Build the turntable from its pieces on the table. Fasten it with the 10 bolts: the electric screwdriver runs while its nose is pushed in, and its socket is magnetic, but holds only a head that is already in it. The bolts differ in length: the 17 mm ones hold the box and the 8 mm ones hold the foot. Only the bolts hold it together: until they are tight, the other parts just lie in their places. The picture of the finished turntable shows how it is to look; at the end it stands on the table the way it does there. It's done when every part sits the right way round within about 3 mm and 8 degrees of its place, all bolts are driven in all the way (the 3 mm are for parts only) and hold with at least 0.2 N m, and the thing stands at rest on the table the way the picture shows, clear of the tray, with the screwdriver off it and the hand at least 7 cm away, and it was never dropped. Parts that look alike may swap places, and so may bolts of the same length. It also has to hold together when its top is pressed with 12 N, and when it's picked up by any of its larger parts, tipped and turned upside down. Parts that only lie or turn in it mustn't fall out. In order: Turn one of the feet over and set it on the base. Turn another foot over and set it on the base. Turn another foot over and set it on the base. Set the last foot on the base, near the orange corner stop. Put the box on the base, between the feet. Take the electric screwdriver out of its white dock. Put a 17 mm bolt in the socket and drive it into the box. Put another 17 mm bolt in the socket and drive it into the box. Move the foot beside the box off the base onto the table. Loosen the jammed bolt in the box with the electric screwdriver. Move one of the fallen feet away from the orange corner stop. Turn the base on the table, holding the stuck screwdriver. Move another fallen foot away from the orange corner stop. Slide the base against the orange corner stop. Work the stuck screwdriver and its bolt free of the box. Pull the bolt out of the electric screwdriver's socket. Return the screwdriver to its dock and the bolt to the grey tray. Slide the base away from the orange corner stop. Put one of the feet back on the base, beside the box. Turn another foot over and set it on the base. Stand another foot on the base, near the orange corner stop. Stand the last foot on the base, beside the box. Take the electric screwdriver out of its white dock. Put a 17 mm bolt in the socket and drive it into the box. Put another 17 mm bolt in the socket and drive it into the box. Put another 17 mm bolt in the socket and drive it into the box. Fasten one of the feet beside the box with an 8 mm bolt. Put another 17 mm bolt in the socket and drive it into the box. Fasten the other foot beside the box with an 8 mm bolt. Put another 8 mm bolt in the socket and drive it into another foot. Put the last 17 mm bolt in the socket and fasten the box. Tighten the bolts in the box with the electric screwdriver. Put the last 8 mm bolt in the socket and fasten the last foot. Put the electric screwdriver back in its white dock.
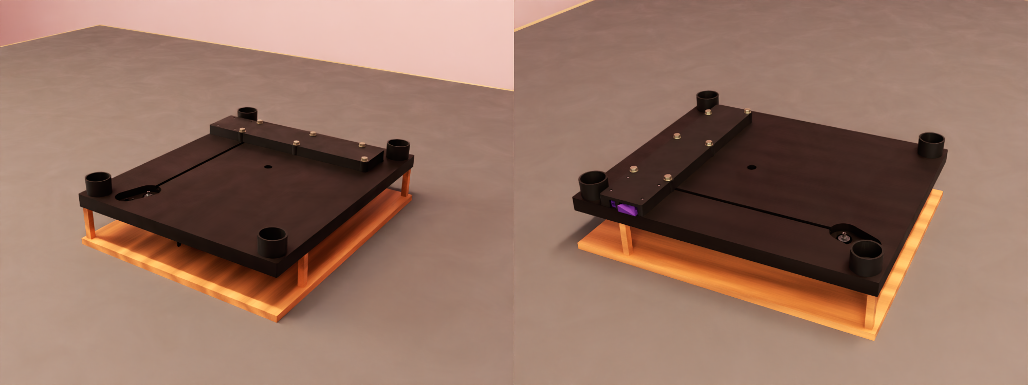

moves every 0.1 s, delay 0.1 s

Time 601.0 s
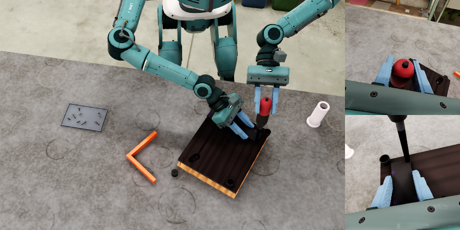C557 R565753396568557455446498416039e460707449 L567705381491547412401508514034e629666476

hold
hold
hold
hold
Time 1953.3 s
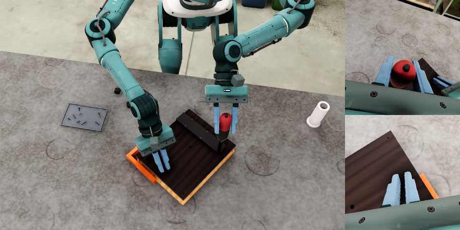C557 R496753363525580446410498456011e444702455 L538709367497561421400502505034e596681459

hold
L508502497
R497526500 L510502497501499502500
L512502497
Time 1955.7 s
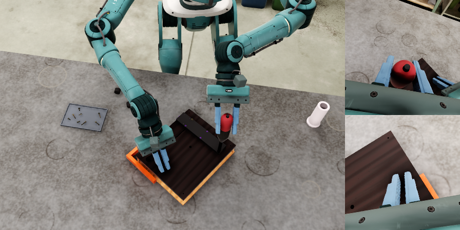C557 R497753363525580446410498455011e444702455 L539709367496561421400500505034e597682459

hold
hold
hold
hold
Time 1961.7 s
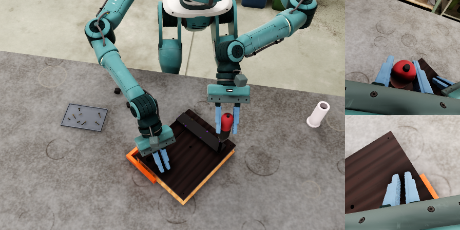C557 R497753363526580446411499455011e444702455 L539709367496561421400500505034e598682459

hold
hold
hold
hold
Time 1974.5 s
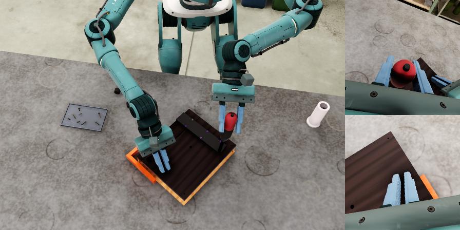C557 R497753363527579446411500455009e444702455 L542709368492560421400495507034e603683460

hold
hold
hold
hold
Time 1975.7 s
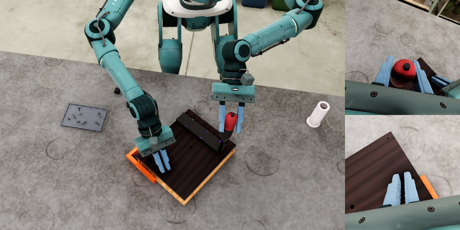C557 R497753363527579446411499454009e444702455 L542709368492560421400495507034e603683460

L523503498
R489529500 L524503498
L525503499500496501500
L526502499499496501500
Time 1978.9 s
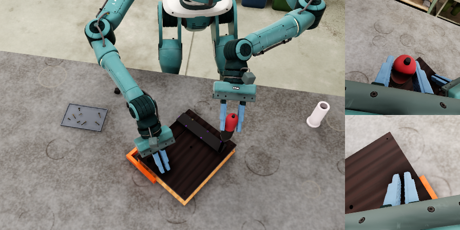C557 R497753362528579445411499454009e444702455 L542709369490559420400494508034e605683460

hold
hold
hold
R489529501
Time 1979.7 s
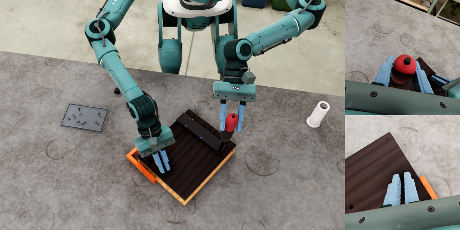C557 R497753362528579445411499454009e444702455 L542709369490559420400494508034e605683460

hold
hold
hold
hold
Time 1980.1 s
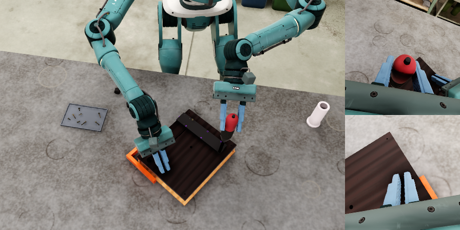C557 R497753362528579445411499454009e444702455 L542709369490559420400495508034e605683460

hold
hold
hold
hold
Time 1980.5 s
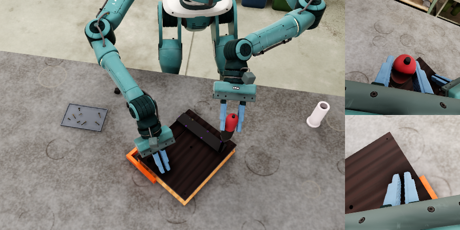C557 R497753362528579445411499454009e444702455 L542709369490559420400494508034e605683460

hold
hold
hold
hold
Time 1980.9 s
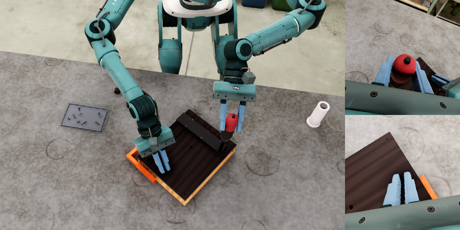C557 R497753362528579445411499454009e444702455 L542709369490559420400494508035e605683460

hold
hold
hold
hold
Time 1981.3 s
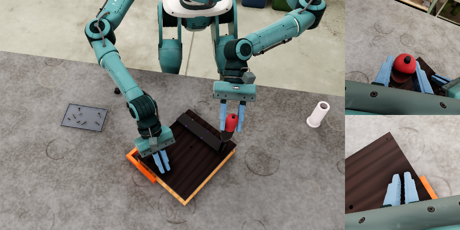C557 R497753362528579445411499454009e444702455 L542709369490559420400495508035e606683460

hold
hold
L525503494
hold
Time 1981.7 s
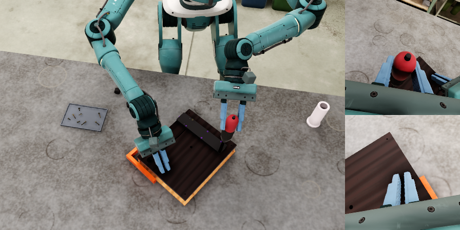C557 R497753362528579445411499454009e444702455 L542709370490560420401494508034e606683460

hold
L523503492
R489530502 L522503491501495499500
R489530503 L521503490501495499500
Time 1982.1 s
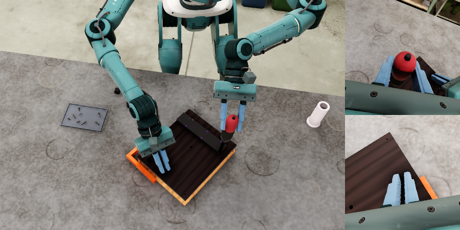C557 R497753362528579445411499454009e444702455 L542709369490560421400494508034e605683460

L521503490501495499500
L521503491
hold
hold
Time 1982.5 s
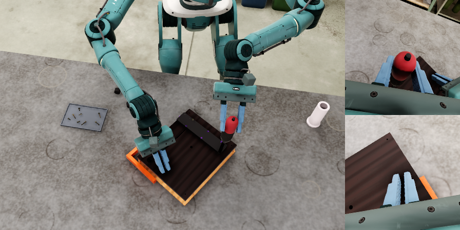C557 R497753362527579445411499454009e444702455 L542709369490561421400495508034e604683460

hold
hold
L521503492500495499500
hold
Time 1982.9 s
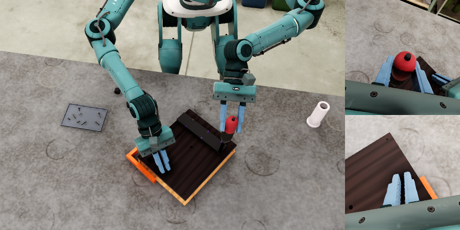C557 R497753362527579445411499454009e444702455 L542709369490561421400495508034e604683460

hold
R489530503
hold
hold
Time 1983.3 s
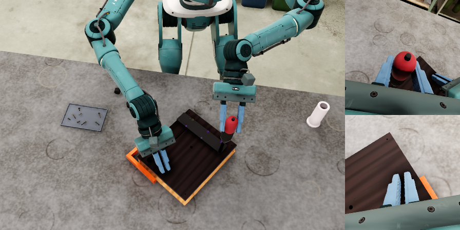C557 R497753362527579445411499455009e444702455 L542709369491561421400495508034e604683460

hold
hold
hold
hold
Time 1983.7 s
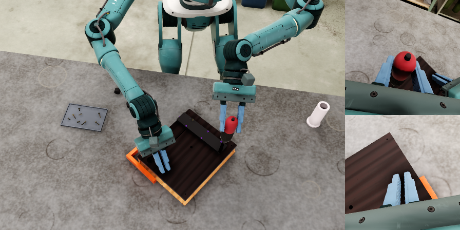C557 R497753362527579445411499455009e444702455 L542709369491561421400495508034e604683460

hold
hold
hold
hold
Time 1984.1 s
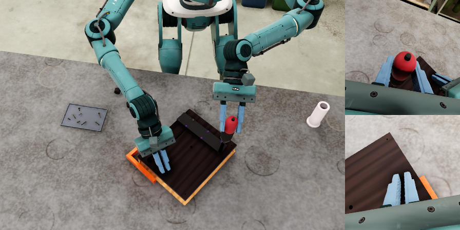C557 R497753362527579445411499455009e444702455 L542709369491561421400495508034e604683460

hold
hold
hold
hold
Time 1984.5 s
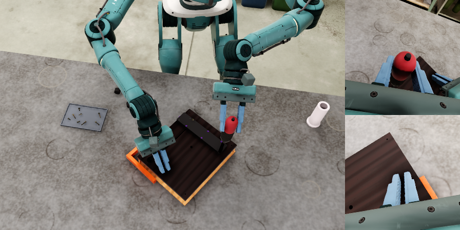C557 R497753362527579445411499455009e444702455 L542709369491561421400495508034e604683460

hold
hold
L521503491
R489529503
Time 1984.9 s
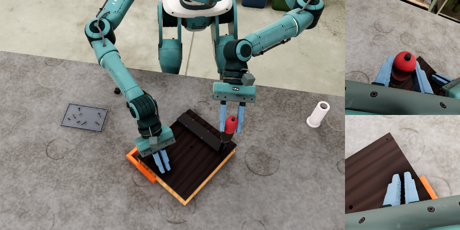C557 R497753362527579445411499455009e444702455 L542709369491561421400496508034e604683460

L521504491
hold
hold
hold
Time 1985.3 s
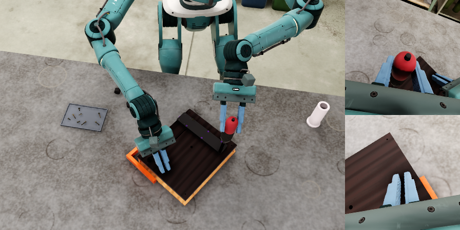C557 R497753362527579445411499455009e444702455 L542709368491561422400496508034e603683460

hold
hold
L521504492500495500500
hold
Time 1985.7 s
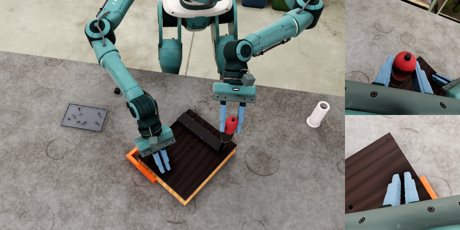C557 R497753362527579445411499455009e444702455 L542709368491561422400496508034e603683460

hold
hold
hold
hold
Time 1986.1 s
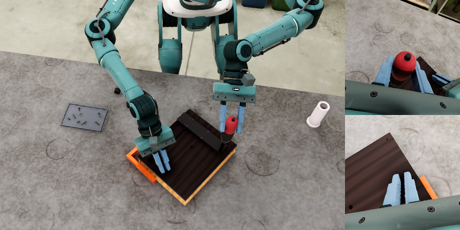C557 R497753362527579445411499455009e444702455 L542709368491561421400495508034e603683460

hold
hold
hold
hold
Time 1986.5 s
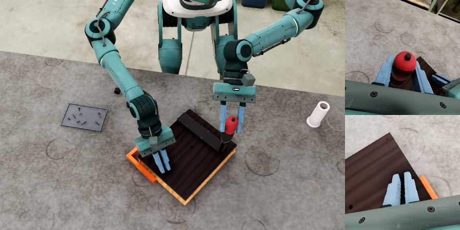C557 R497753362527579445411499455009e444702455 L542709368491561421400495508034e604683460

hold
hold
hold
hold
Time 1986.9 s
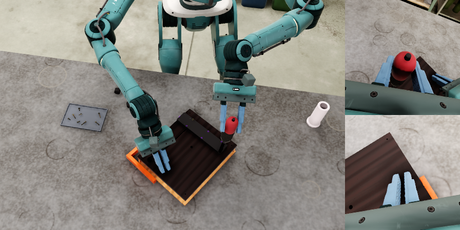C557 R497753362527579445411499455009e444702455 L542709368491561421400495508034e604683460

R489529503
hold
L520504492
L519504491
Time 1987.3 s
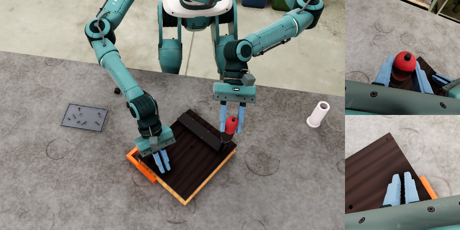C557 R497753362527579445411499455009e444702455 L542709368491561421400495508034e604683460

R490529503 L518504490501495499500
L518504489
R490530504 L518504489501496499500
hold
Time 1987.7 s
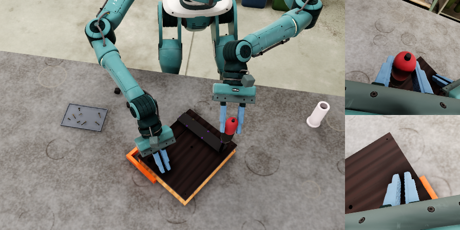C557 R497753362527579445411499455010e444702455 L542709368492562422400496507034e602683460

R490529503
hold
L517504491
hold
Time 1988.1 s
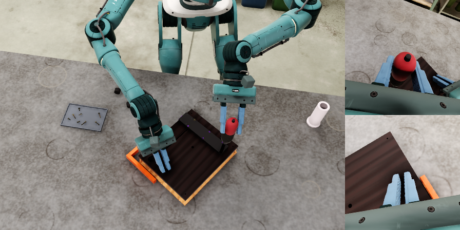C557 R497753363527579445411499455009e444702455 L542709367492563422400497507034e602683459

hold
hold
hold
hold
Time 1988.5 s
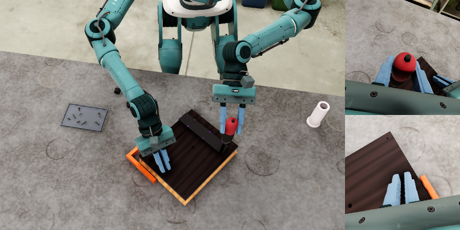C557 R497753363527579445411499455009e444702455 L542709367492563423400497508034e602682459

hold
hold
hold
hold
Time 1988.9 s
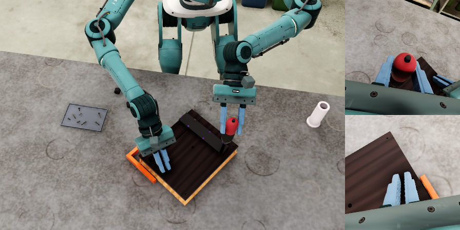C557 R497753363527579445411499455010e444702455 L542709367492563422400497507034e601682459

hold
hold
hold
hold
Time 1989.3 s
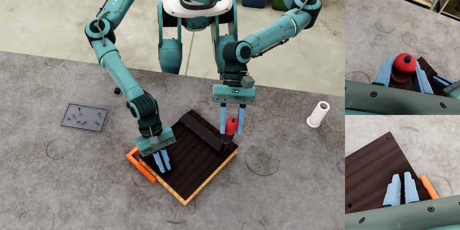C557 R497753363527579445411499455010e444702455 L542709367492563422400497507034e601682459

hold
hold
hold
hold
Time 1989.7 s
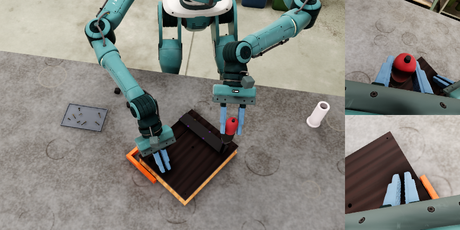C557 R497753363527579445411499455010e444702455 L542709367493563422400497507034e601682459

hold
L516503491
R490529503 L516503490501496500500
R491529503 L515503489502497499500
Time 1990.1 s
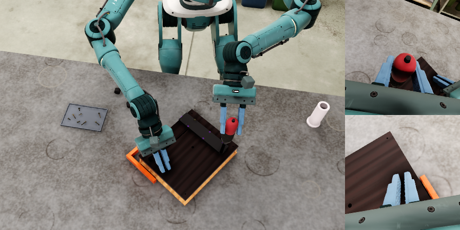C557 R497753363527579445411499455010e444702455 L542709367493563423400497507034e601682459

L514504488
L513504489501496498500
hold
L514503490500497499500
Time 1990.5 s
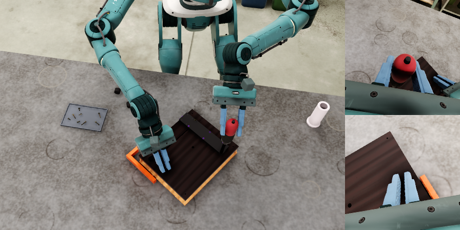C557 R497753363527579445411499455010e444703455 L542709366493565424400497507034e599682459

hold
hold
L512503492
hold
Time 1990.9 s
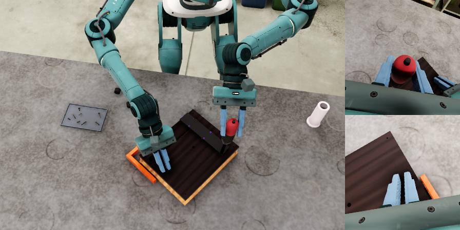C557 R497753363527579445411499455009e444702455 L543709366494565424400498506034e598682459

hold
hold
hold
hold
